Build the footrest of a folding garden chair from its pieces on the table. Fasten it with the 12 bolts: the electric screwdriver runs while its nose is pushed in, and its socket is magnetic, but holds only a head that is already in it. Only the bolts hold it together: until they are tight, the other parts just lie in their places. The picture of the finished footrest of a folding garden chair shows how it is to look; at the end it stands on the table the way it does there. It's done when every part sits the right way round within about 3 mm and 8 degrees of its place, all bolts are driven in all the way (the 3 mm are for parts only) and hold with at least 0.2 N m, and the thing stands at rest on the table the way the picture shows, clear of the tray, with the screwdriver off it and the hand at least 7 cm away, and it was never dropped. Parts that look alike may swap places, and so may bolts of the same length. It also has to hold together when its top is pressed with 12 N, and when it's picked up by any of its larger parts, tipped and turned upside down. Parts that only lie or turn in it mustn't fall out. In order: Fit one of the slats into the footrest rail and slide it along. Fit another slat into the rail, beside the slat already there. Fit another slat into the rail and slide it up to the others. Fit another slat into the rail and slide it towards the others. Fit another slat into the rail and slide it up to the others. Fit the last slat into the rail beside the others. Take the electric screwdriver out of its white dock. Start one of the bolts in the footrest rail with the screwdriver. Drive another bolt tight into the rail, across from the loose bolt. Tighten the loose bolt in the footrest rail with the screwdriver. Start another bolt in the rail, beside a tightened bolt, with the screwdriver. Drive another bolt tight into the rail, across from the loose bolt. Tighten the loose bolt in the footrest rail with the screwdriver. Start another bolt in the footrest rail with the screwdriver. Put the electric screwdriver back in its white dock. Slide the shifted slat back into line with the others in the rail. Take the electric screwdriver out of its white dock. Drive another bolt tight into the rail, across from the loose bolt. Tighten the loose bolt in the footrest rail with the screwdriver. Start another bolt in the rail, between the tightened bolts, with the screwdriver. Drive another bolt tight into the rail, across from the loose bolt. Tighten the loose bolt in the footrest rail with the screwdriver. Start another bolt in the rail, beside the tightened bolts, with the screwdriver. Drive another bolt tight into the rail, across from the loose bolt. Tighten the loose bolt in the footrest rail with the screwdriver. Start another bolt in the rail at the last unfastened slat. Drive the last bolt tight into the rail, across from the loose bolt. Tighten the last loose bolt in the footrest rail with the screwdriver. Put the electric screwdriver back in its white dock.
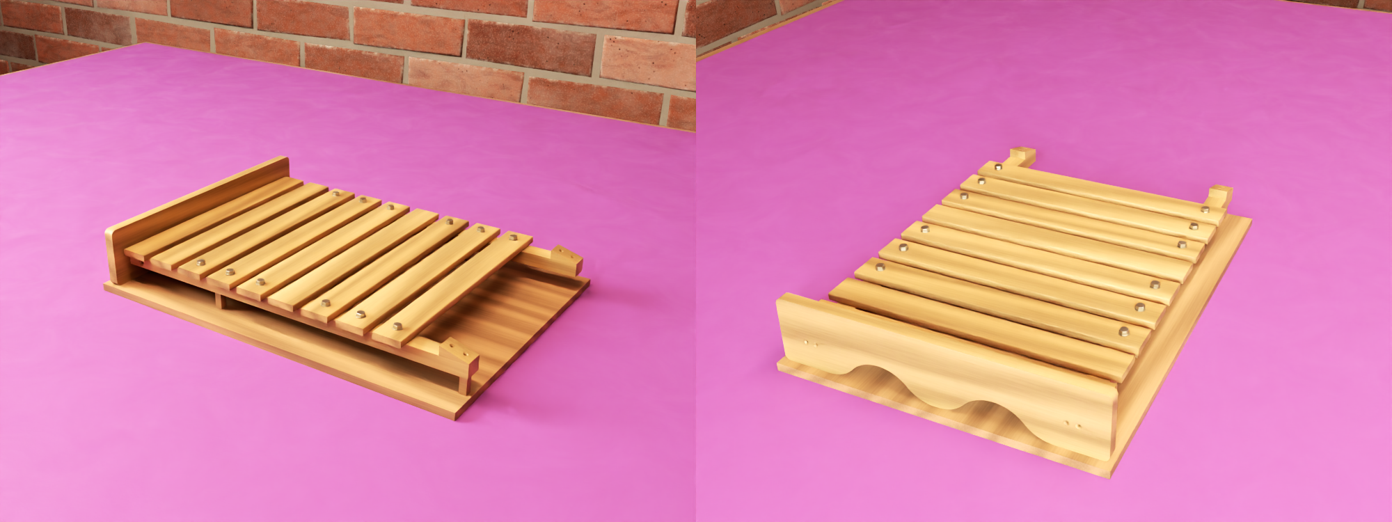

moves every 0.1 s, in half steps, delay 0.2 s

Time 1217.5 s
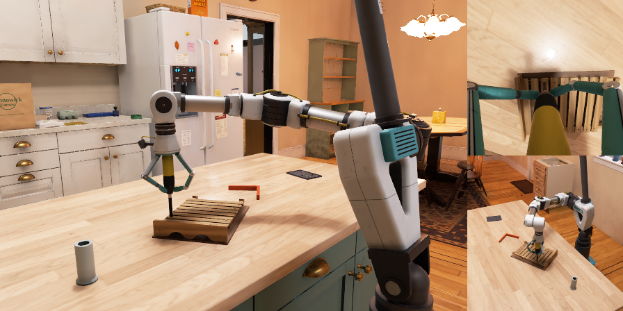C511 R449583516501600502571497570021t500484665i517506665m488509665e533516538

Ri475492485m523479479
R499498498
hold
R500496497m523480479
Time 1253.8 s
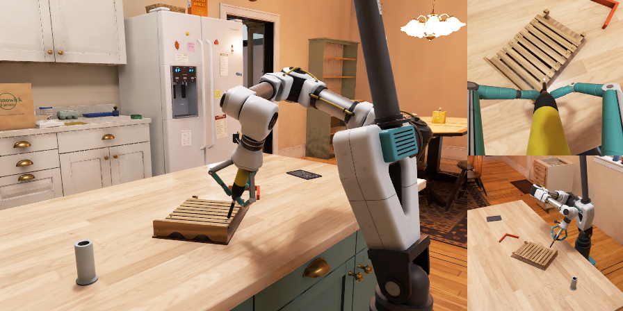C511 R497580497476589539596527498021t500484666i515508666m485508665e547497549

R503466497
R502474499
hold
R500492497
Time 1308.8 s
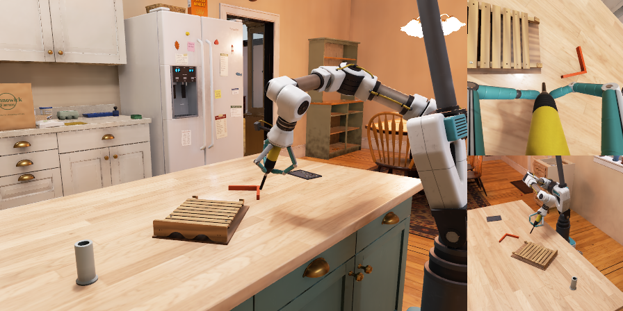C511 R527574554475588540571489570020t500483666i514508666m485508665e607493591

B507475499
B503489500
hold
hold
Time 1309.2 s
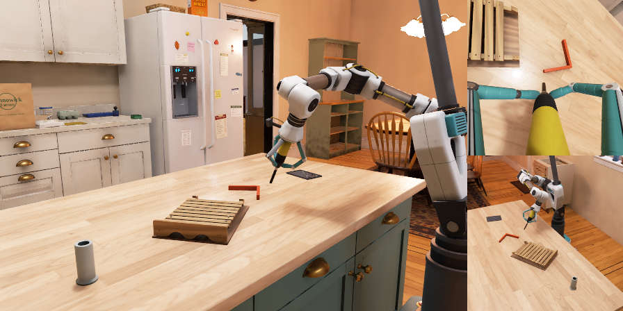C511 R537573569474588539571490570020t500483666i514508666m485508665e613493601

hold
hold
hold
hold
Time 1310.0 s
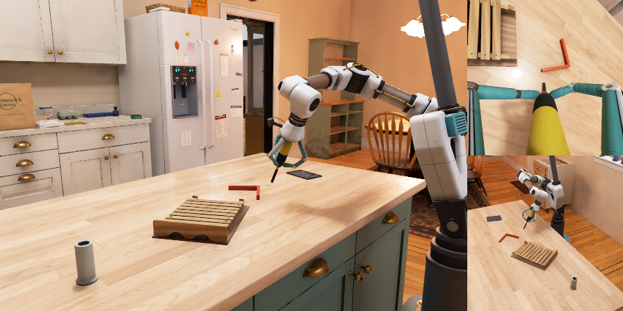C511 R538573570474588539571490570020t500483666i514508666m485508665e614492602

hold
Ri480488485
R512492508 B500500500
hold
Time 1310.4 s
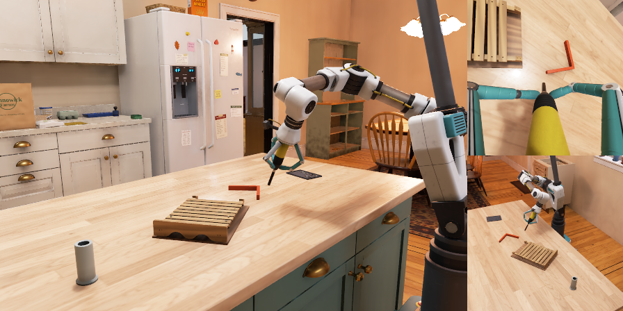C511 R533575564475588541571488569020t500483666i514508666m485508665e612492601

R503496497
hold
hold
hold
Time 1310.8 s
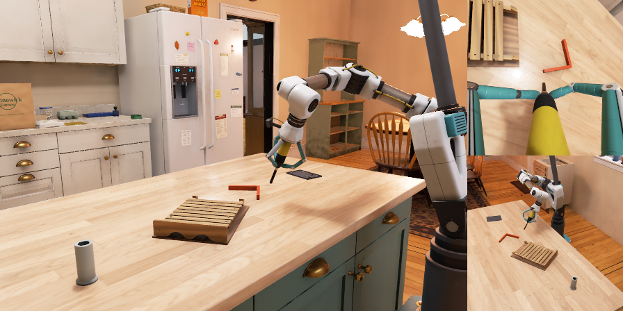C511 R536574567474588539571490570020t500483666i514508666m485508665e612493601

hold
hold
hold
hold
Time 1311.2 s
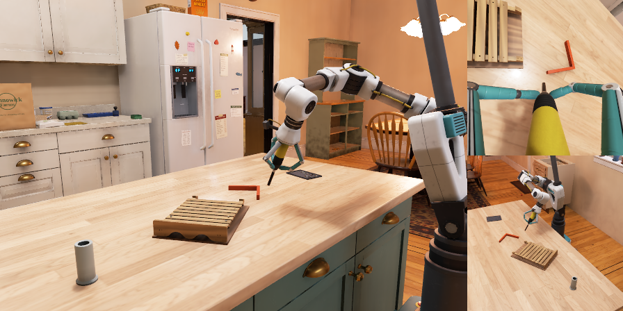C511 R533575564475588540571489570020t500483666i514508666m485508665e612493600

hold
hold
hold
hold
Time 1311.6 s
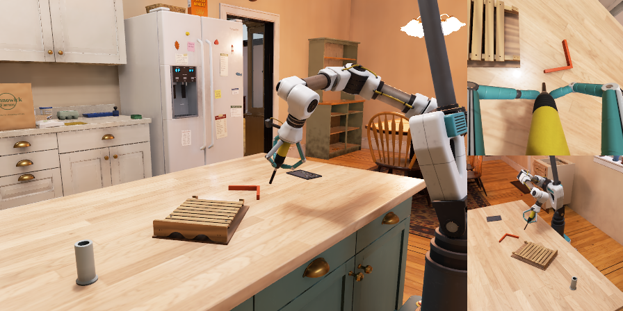C511 R535574567474588540571490570020t500483666i514508666m485508665e612493601

hold
hold
hold
hold
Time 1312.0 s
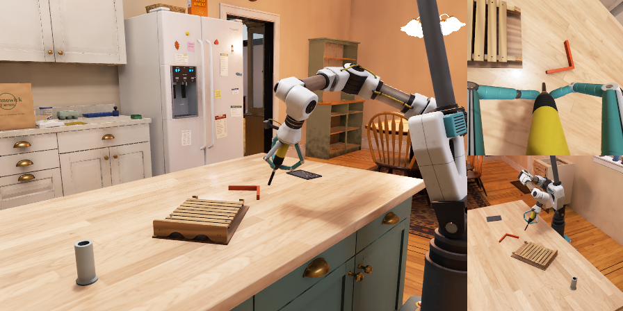C511 R534574565474588540571489570020t500483666i514508666m485508665e612493600

hold
hold
hold
hold
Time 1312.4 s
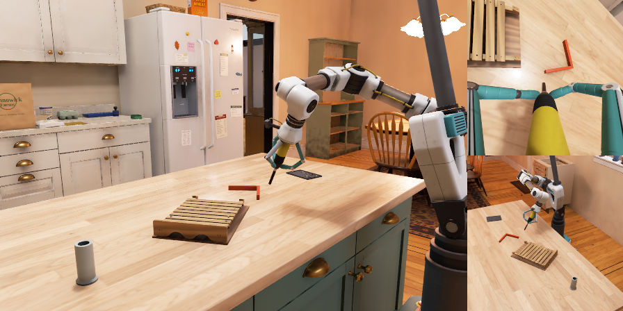C511 R535574566474588540571489570020t500483666i514508666m485508665e612493601

hold
hold
hold
hold
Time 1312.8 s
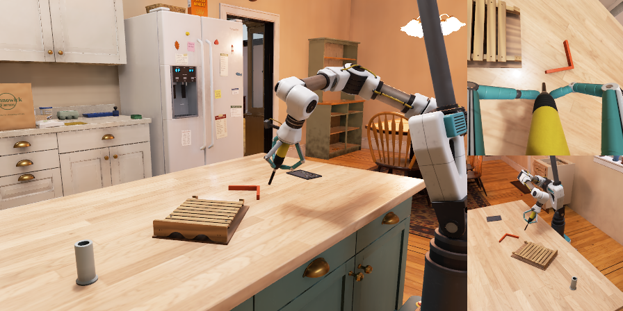C511 R534574565474588540571489570020t500483666i514508666m485508665e612493600

hold
hold
hold
hold
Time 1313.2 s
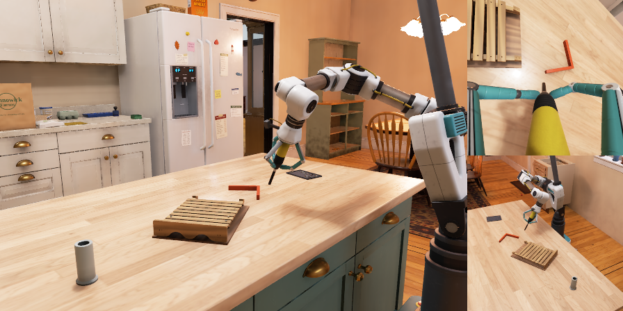C511 R534574566474588540571489570020t500483666i514508666m485508665e612493601

R505494503501498502500
R519490518502496511500
R536486538504492520500
R555486566505490530500
R566492588503488534500
R572500604499486533500
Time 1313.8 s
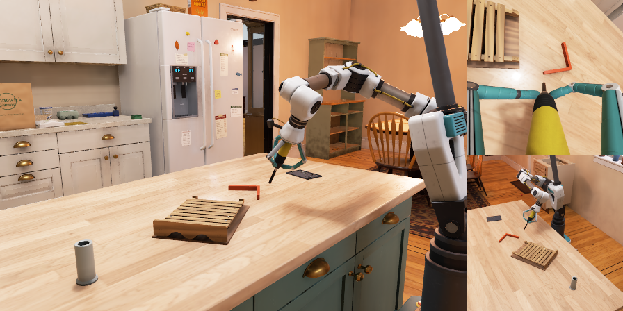C511 R536573568469586541570492571020t500483666i514508666m485508665e615490605

R572504613495486528500
R570506617494488524500
R566506618491488521500e627512628
R560508618489490518500
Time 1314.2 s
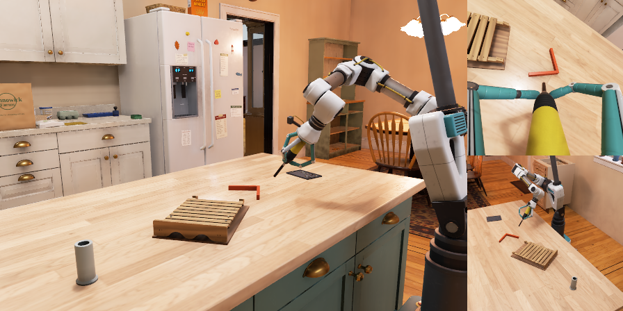C511 R547573587448577537564506577020t500483666i514508666m485508665e635485630

R556510619486490515500
R554512620485492513500e661552612
R552512624482492513500
R550512624479494510500e677568585
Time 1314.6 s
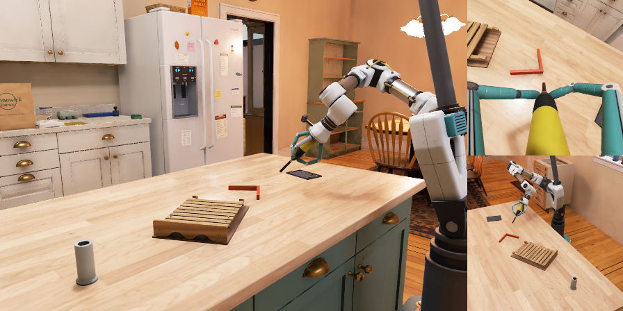C511 R555574605438573530558517580020t500483666i514508666m485508665e653488646

R548508622477494510500
R548508620474494510500e671576547
R547514618471496509500
R544518624468496509500
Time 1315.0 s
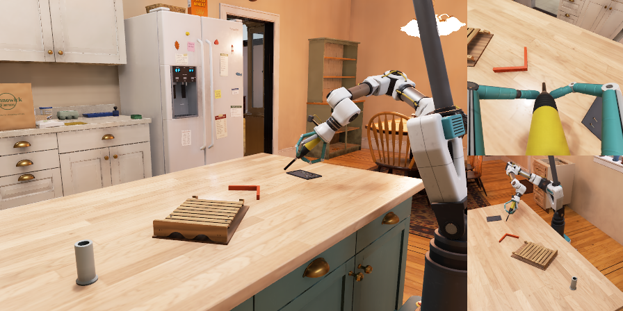C511 R563577625432571519553530579020t500483666i514508666m485508665e681498661

R545522622467496508500
R545518628465498509500
R545514628463498509500
R545516628458500510500
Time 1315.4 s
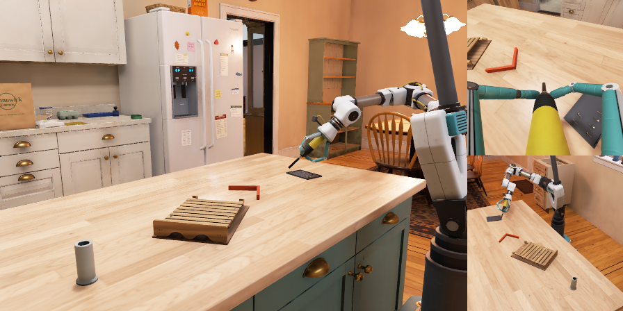C511 R571581647428569502549548573020t500483666i514508666m485508665e711516665

R544524626455500510500
R544534626450502509500
R543538622445502510500
R541544611441504509500e490570504
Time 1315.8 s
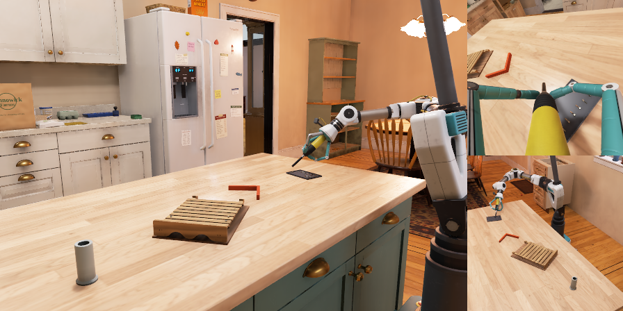C511 R579584668425565486547567558020t500484666i514508666m485508665e722531664

R533544596443504510500m525482479
R522538571451504508500
R514524546466504506500
R509510519
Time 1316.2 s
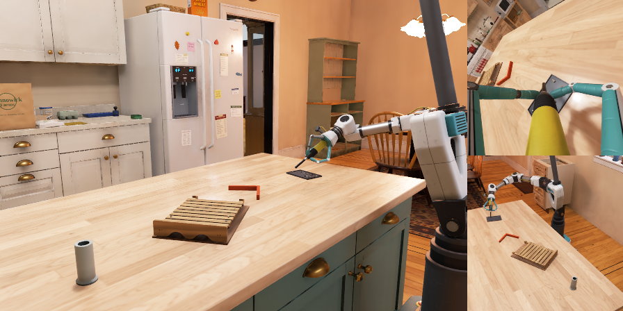C511 R585592686422553467544584531020t500484666i514508666m485508665e719542665

R502502506493502501500
hold
R500498497
hold
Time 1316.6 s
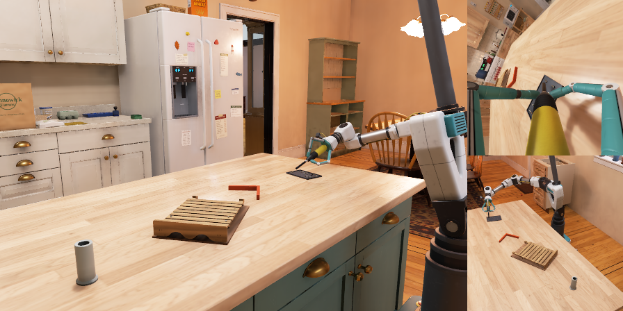C511 R586594690420547462542588520020t500484666i514508666m485508665e717545665

hold
hold
hold
hold
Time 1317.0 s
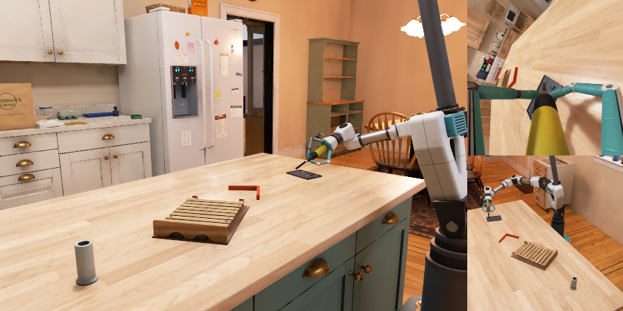C511 R586595690420547462542588520020t500484666i514508666m485508665e717545665

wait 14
R499496496499502498500
R497498497492506494500
R497500497484510488500
R496502498476514484500
R494504500470518481500e480492504
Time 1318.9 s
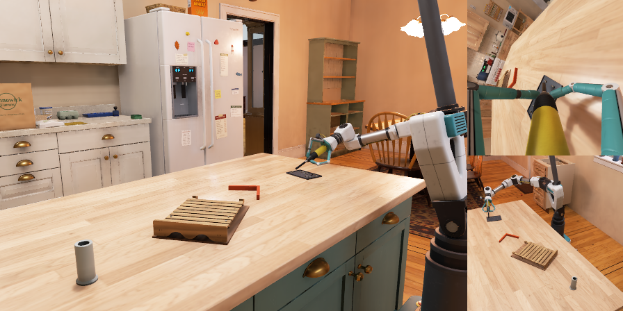C511 R586595690420547462545588515020t500484666i514508666m485508665e717545665

R494504500467520481500
R496502501469520479500
R496502498476516484500
R497502497484510488500
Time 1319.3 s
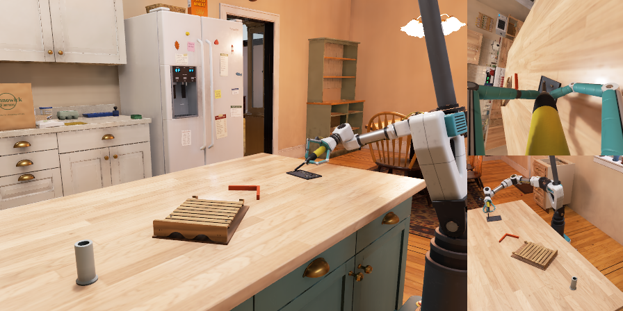C511 R585596690421548462553585497020t500484666i514508666m486508665e715544666

hold
hold
hold
Ri481487485
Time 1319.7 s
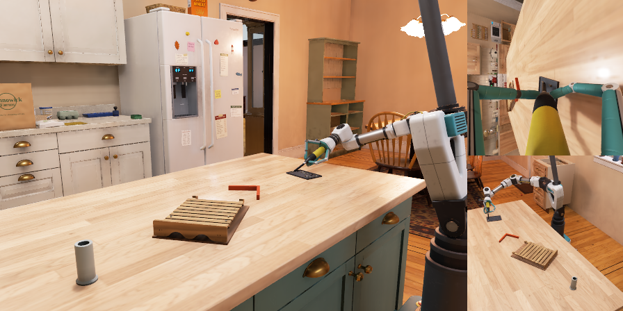C511 R585597690422549461558580485020t500484666i514508666m486508665e714543666

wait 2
Ri480488485
R500498497
R500502497
R502504499
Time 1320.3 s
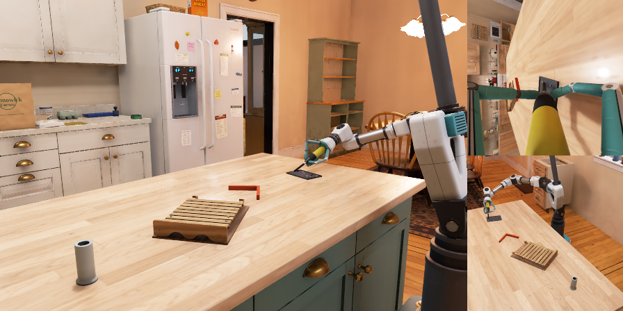C511 R585597690422549461558580485020t500483666i514508666m486508665e714543666

R502504499
R503504497
R502506496
R500496497
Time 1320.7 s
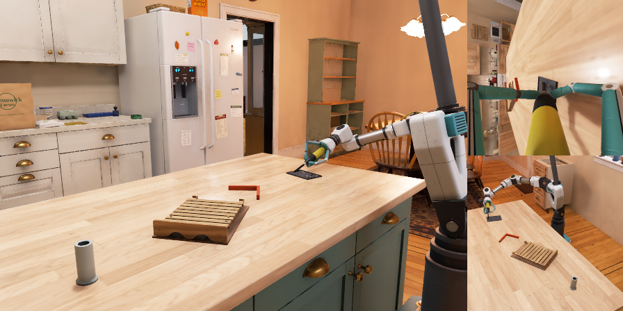C511 R585598690422549461558580485020t500483666i514508666m486508665e714544666

R500494497
hold
hold
hold
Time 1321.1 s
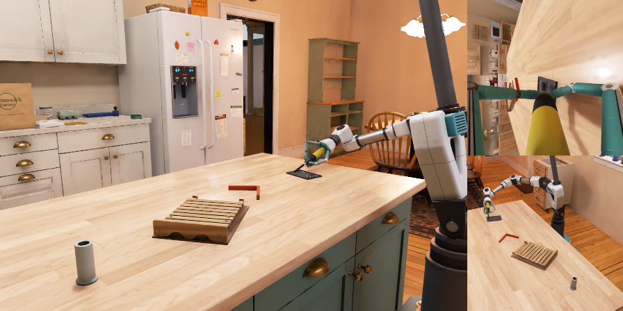C511 R585598690422549461558580485020t500483666i514507665m485507665e714544666

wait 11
R498496494
R493496492
R489496491
R486496491
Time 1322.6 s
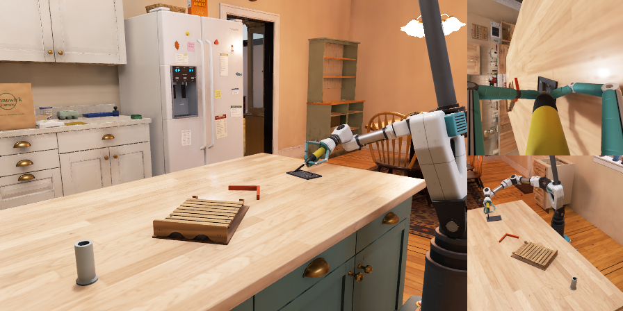C511 R585598690422549461558580485020t500483666i514507665m486508665e714544666

R486496491
R489496491
R489496491
R488496489
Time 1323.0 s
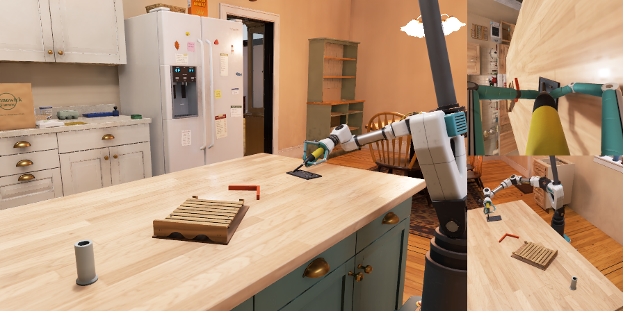C511 R583598689422549461558580485020t500483666i514507665m486508665e712544666

R486496491
R488496492
R491496492
hold
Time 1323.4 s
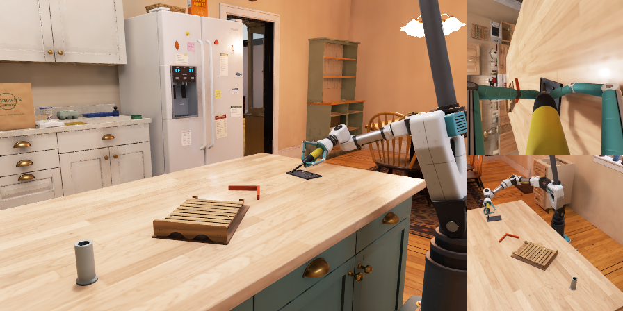C511 R580598688422549461558580485020t500483666i514507665m486508665e711544666

R496496493
hold
R499496496499502498500
R502496499492504494500
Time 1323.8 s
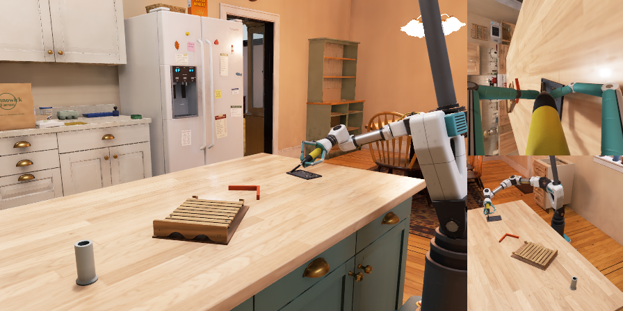C511 R579598688422549461558580485020t500483666i514507665m486508665e711544666

R506496500484510490500
R506496500485510489500
hold
R502496496497502497500
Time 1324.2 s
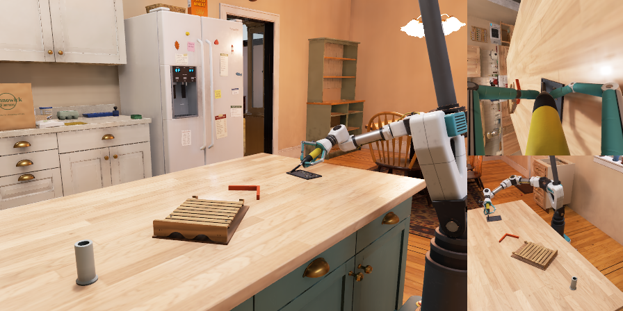C511 R580598688422549461559578481020t500483666i514507666m486508665e710544667

R496496493
R495496494
R495496494
R496494495
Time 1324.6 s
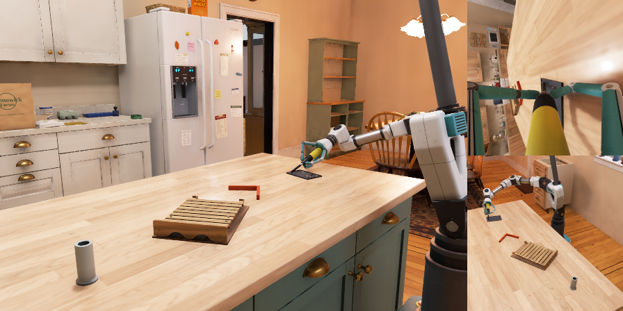C511 R580598688422549461560576475020t500483666i514507666m486508665e711544667

R497492497
hold
R497490497m525483479
hold
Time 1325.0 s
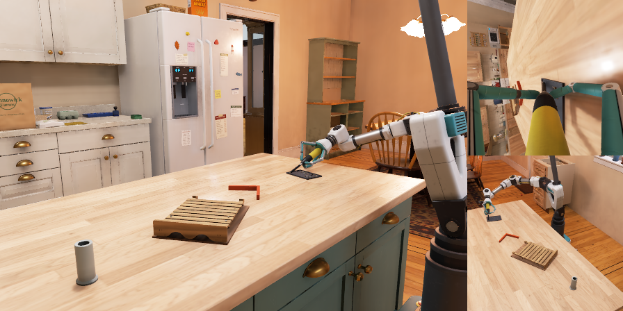C511 R579598687422549461560576476020t500483666i514508666m486508665e710544667

R500490497
R506492498
R511490501
R513488499
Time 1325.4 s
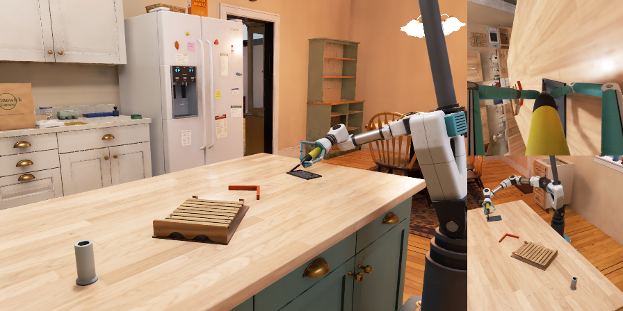C511 R579597687422549461560576476020t500483666i514508666m486508665e710543667

R511486498
R511486491
R509486486
R509488486
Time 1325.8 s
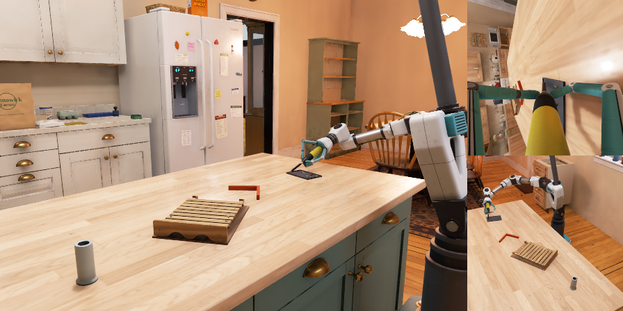C511 R581596688422549461560576476020t500483666i514508666m486508665e712543666

hold
hold
Rm525482479
hold
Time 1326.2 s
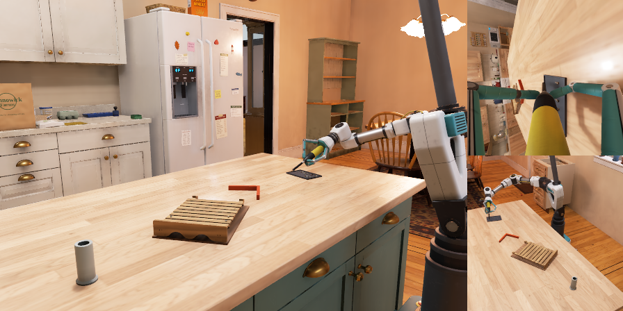C511 R582595686422549461560576476020t500483666i514508666m486508665e714542666

hold
hold
hold
hold
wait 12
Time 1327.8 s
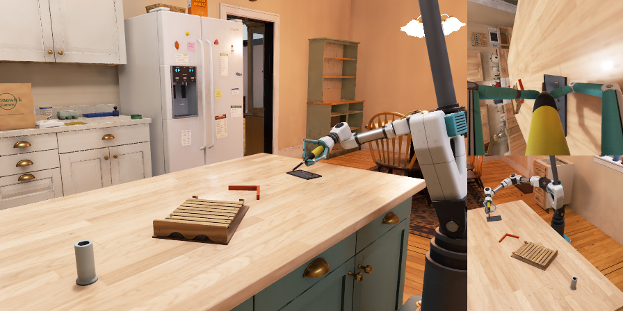C511 R582595686422549461560576476020t500483666i514508666m486508665e714542666

R502484499
R502466499
R502446499
R499432496e498472501
R499432496
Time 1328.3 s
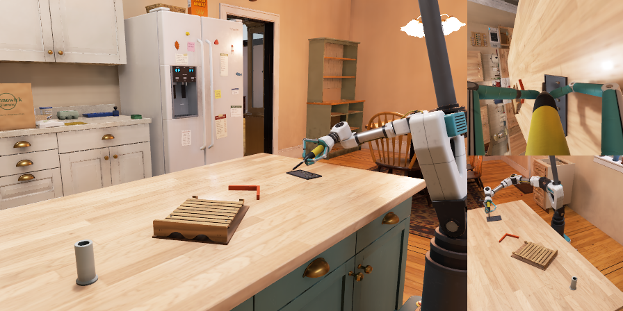C511 R582594686422549461560576475020t500483666i514508666m486508665e714542666

R499442496
R500460497
hold
hold
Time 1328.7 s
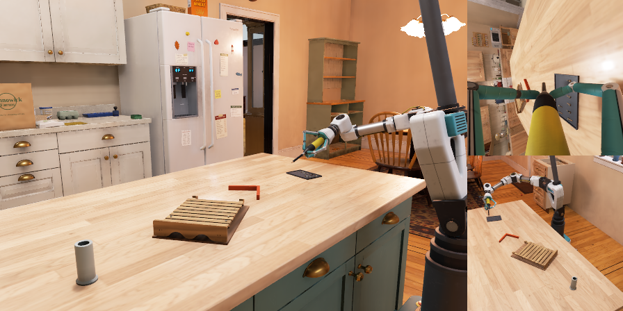C511 R582584686422549461560576476020t500483666i514508666m486508665e715537666

hold
R502494496i480489485
hold
hold
B500503500
